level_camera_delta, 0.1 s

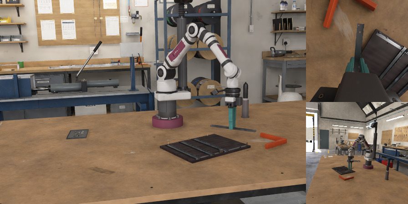R 346 380 1419, 0 100 0, -58 0 -82, 17. Camera 447, -1 18 98, 100 3 0

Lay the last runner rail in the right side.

R477504481500518500483
